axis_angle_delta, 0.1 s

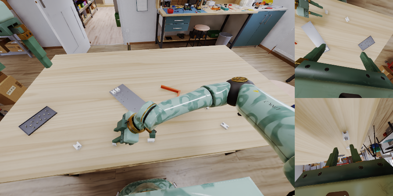R 351 102 75, 4 69 -73, -100 6 0, 37. L 459 288 362, 0 0 -100, 0 100 0, 110. Base. Camera 178 -9 520, 62 -8 -78, -12 -99 0

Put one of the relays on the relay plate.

right position: -0.8 3.0 -1.3; rotation: 0.96 -0.12 0.24 1.6
left position: 0.0 0.0 0.0
base: 0.0 0.0 0.0
